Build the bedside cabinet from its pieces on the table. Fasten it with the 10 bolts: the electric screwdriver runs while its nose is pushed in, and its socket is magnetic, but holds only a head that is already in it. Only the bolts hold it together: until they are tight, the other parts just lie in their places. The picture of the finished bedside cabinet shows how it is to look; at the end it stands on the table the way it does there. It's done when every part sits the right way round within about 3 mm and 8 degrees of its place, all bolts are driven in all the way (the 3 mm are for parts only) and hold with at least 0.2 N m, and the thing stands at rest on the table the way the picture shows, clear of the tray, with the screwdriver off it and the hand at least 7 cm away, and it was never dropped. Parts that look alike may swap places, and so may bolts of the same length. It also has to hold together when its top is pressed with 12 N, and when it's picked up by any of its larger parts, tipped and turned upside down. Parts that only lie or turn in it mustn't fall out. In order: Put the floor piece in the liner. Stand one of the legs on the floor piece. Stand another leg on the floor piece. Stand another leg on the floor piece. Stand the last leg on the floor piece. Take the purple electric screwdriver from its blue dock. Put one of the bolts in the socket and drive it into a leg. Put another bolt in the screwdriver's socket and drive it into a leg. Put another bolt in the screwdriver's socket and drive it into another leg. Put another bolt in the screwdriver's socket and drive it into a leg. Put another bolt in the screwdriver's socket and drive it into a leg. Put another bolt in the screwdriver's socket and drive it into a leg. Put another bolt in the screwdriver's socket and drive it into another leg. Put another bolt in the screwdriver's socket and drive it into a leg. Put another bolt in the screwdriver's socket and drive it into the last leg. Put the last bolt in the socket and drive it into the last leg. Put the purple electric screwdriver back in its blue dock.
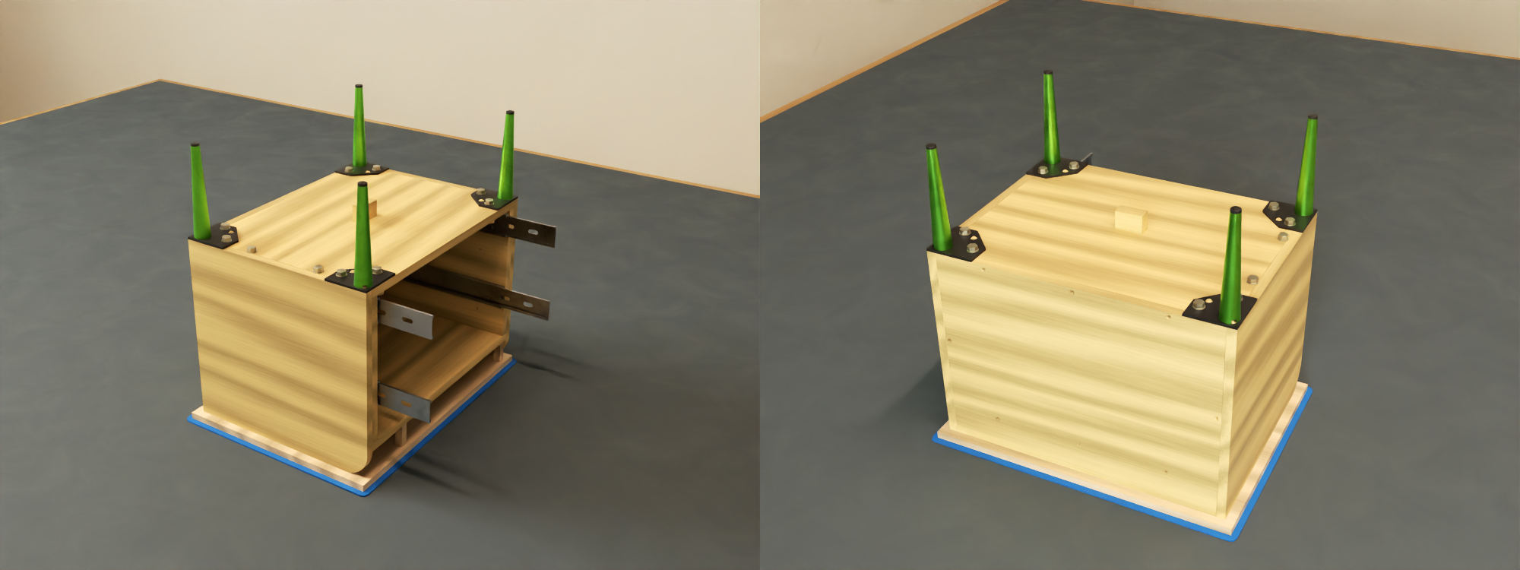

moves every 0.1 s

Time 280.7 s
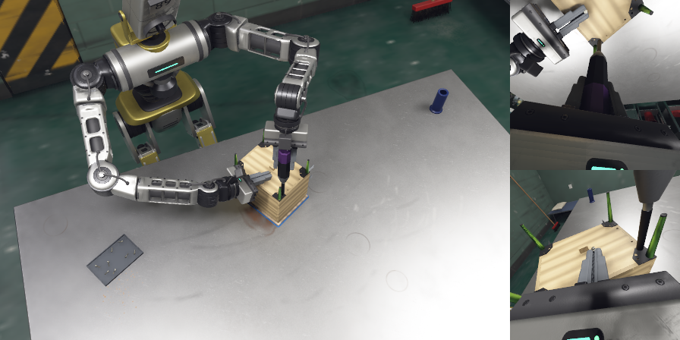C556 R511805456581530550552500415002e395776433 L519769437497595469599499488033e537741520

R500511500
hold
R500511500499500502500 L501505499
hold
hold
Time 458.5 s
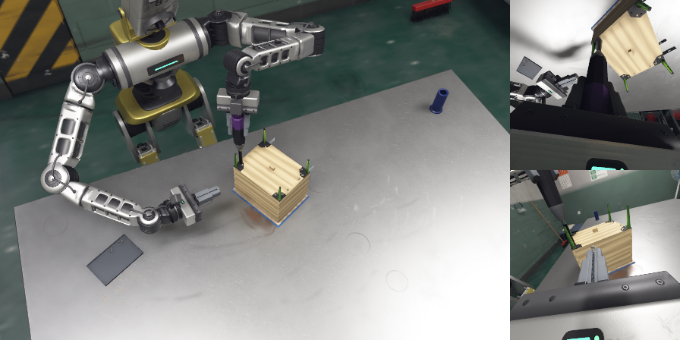C556 R473800439586509551551502414002e360784439 L488768467497595469599499487033e541737529

R517498511499498499500
R508499505
R503500502
hold
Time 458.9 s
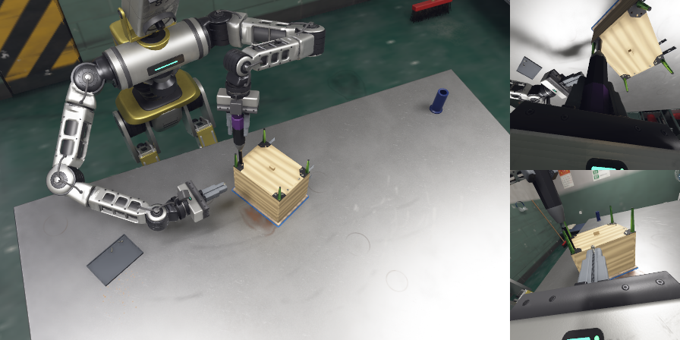C556 R478799442585509552553500415002e364785438 L488768467497595469599499487033e541737529

R500500500 L500503500
hold
hold
hold
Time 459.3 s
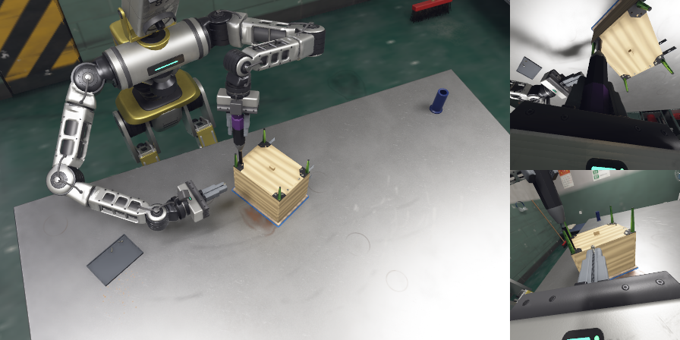C556 R477799442585509552553500415002e364785438 L488768467497595469599499487033e541737529

L500503501
hold
hold
L500503500
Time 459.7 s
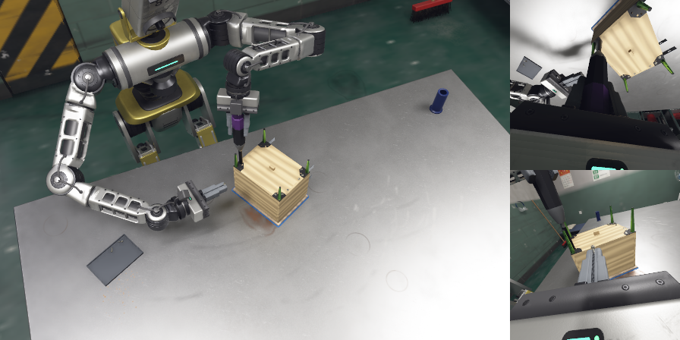C556 R477799442585509552553500415002e364785438 L488768467497595469599499487033e541737530

hold
L500503500
hold
L500504500
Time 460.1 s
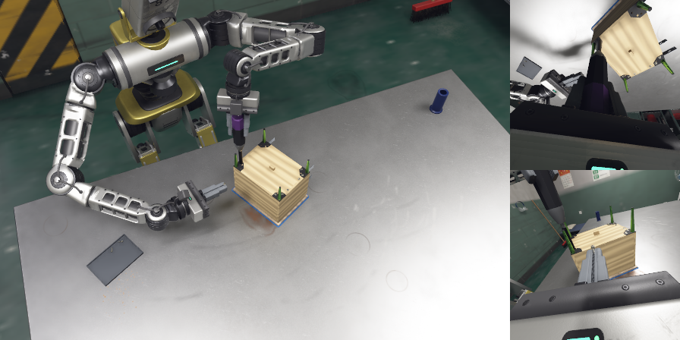C556 R477799442585509552553500415002e364785438 L488769467497595469599499487033e541737529

hold
hold
hold
hold
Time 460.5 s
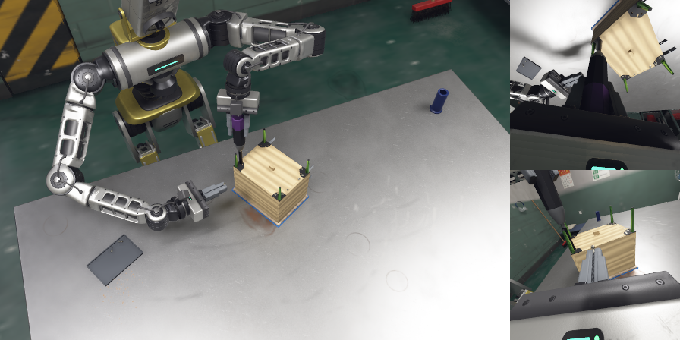C556 R477799442585509552553500415002e364785438 L488769467497595469599499488033e541737529

hold
hold
L500504501
hold
L500503500
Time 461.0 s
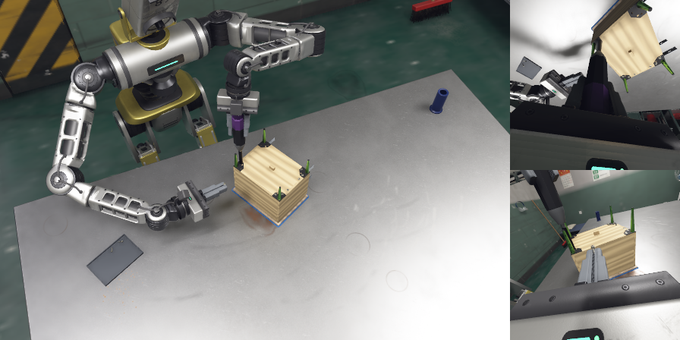C556 R477799442585509552553500415002e364785438 L488769467497595469599499488033e541737530

L500503500
hold
hold
L500504500
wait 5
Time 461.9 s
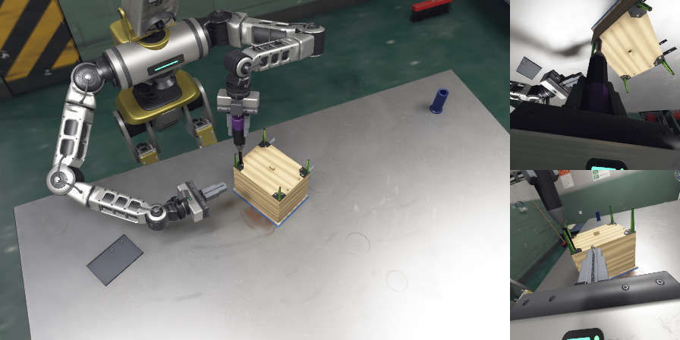C556 R477799442585509552553500415002e364785438 L488769467497595469599499488033e541737530

Le497536486
hold
hold
hold
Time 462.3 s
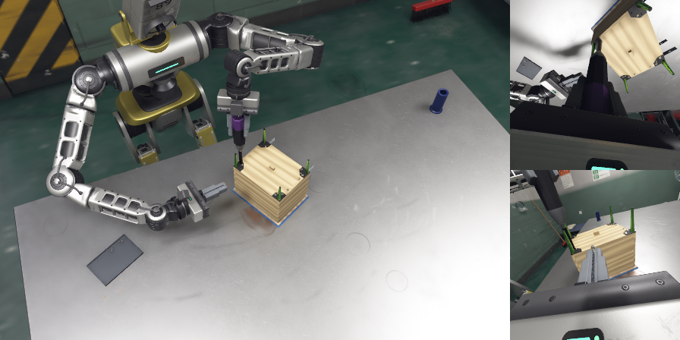C556 R477799442585509552553500415002e363786437 L488769467497595469599499487033e540746526

hold
hold
hold
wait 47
L500500500
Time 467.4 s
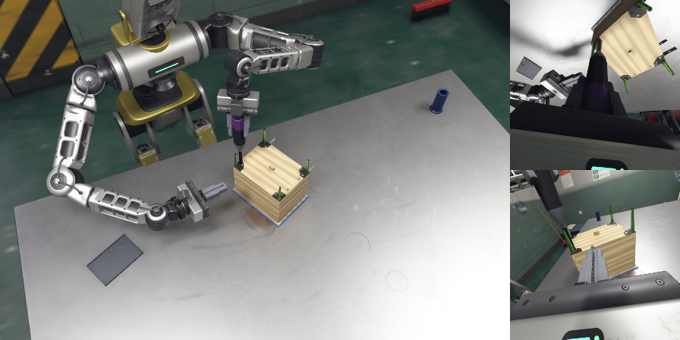C556 R477799442585509552553500415002e363786437 L488769467497595469599499487033e540746526

L500496501
L500493501
L500490500
L501479500e498483500
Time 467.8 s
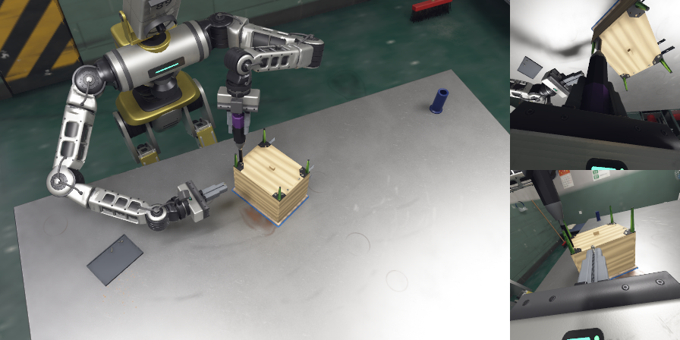C556 R478799442585509552553501415002e363786437 L488765467497595470599499487033e540744525

L502472498e498475503
L515475489
L529483477
L532489467
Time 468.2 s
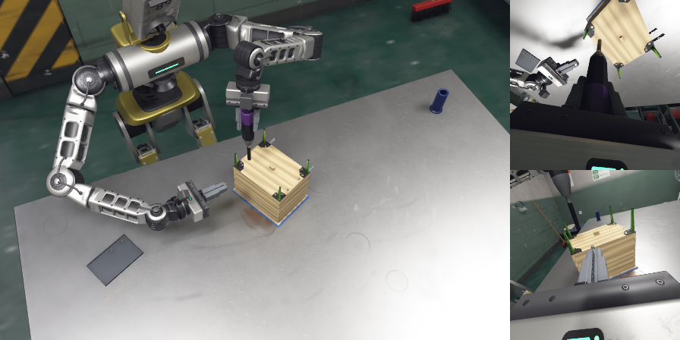C556 R478799442585509552553500415002e363787437 L496756460496595470599500487033e539738526

L526492460
L505492459
L482491462
L463492471e475487470
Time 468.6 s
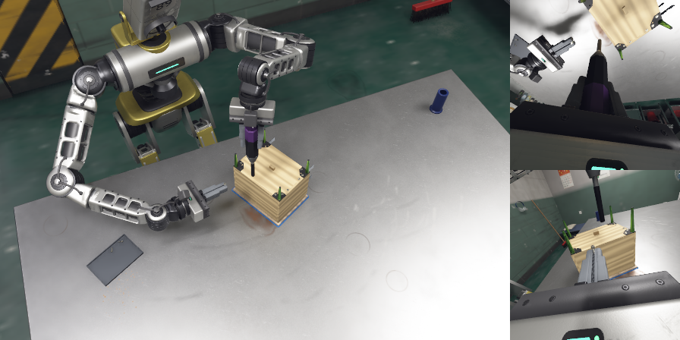C556 R478800442585509552553501415002e363787437 L495753443497595470599500487033e532735515

L454494481
L457495489
L464497494
L477497497
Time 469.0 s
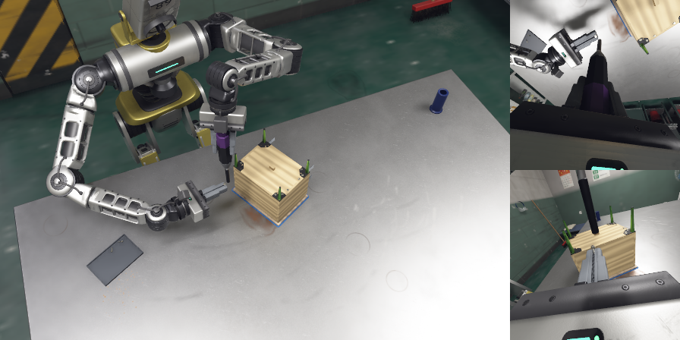C556 R477800442585509552553501415002e363786437 L478752438497595470599499487033e522731505

L489498499
L497498500
hold
hold
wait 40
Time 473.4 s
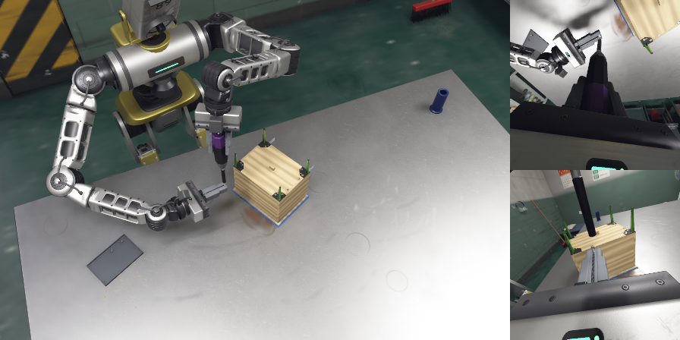C556 R478800442585509552553501415002e363786437 L477752438497595470599499487033e520731504

R500497499501500498508
R501492497503500495500
R502490497504500494500
R501492498
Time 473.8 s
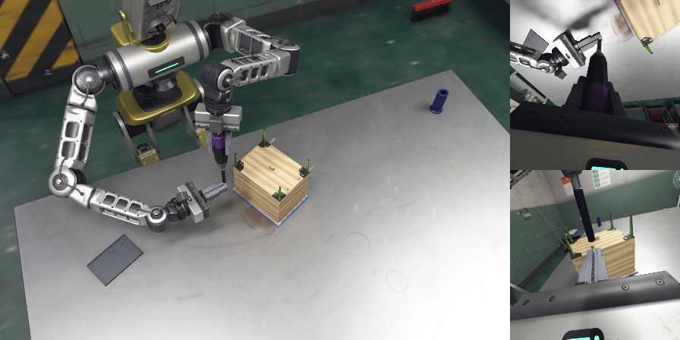C556 R478797441585502553553500415002e364788438 L477752438497595470599499487033e520731504

R500494499501500499500
R500494500
R500495500
R500495500
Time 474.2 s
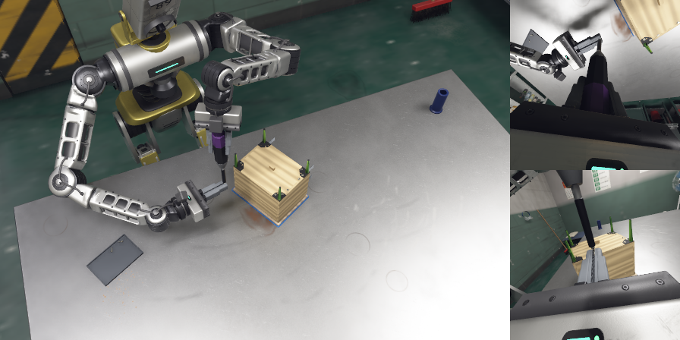C556 R478795441585501553553501415002e364788438 L477751438497595470599499487033e520731504

R500494500
R500493500500500499500
R500492500
R500492500
